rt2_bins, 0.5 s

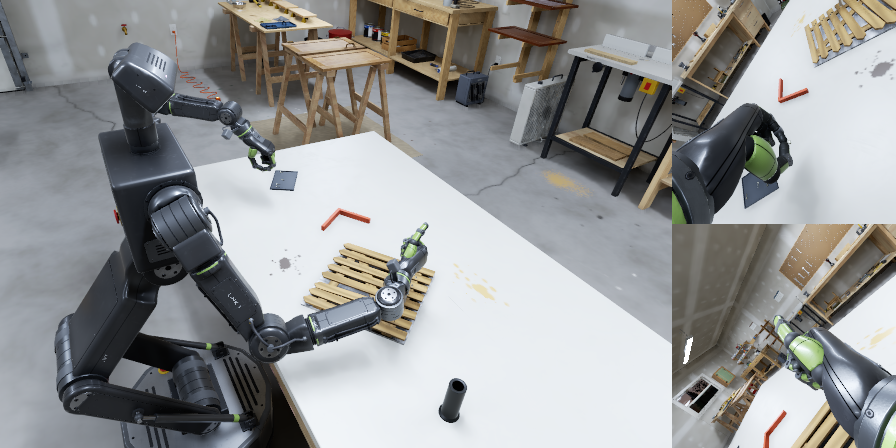R 587 -266 220, 25 96 10, 95 -26 15, 0, tips 68 94 79, 22 36 67, 6 32 58, -11 29 55, -27 36 68. L 401 292 172, 0 0 -100, -82 58 0, 0, tips 18 -40 106, 19 -52 108, 7 -44 69, -10 -41 61, -22 -40 56. Base. Camera -54 -1002 942, 41 70 -59, 88 -48 4

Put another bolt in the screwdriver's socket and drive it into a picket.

0 128 127 127 128 128 128 254 128 128 128 128 128 128 128 128 128 128 128 128 128 128 128 128 128 128 128 128 128 255 128 128 128 128 128 128 128 128 128 128 128 128 128 128 128 128 128 128
